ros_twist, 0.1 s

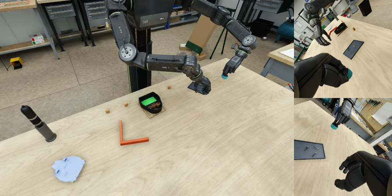R 562 41 90, 0 0 -100, 43 90 0, 24, tips 12 21 105, 18 58 105, 3 58 105, -11 58 103, -23 59 92. L 522 302 88, 0 0 -100, -11 99 0, 0, tips 12 -35 104, 19 -47 105, 5 -46 105, -9 -36 47, -18 -35 43. Base. Camera 942 -500 617, -63 34 -70, 49 87 -1

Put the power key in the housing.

right_twist: {linear: {x: 0.000, y: -0.004, z: 0.000}, angular: {x: 0.00, y: 0.00, z: 0.00}}
right_gripper: {position: 0.024}
right_thumb: {thumb_x: 0.000, thumb_y: 0.000, thumb_z: 0.000}
right_index: {index_x: 0.000, index_y: 0.000, index_z: 0.000}
right_middle: {middle_x: 0.000, middle_y: 0.000, middle_z: 0.000}
right_ring: {ring_x: 0.000, ring_y: 0.000, ring_z: 0.000}
right_little: {little_x: 0.000, little_y: 0.000, little_z: 0.000}
left_twist: {linear: {x: 0.000, y: -0.004, z: 0.001}, angular: {x: 0.00, y: 0.00, z: 0.00}}
left_gripper: {position: 0.000}
left_thumb: {thumb_x: 0.000, thumb_y: 0.000, thumb_z: 0.000}
left_index: {index_x: 0.000, index_y: 0.000, index_z: 0.000}
left_middle: {middle_x: 0.000, middle_y: 0.000, middle_z: 0.000}
left_ring: {ring_x: 0.000, ring_y: 0.000, ring_z: 0.000}
left_little: {little_x: 0.000, little_y: 0.000, little_z: 0.000}
cmd_vel: {linear: {x: 0.000, y: -0.219}, angular: {z: 0.00}}
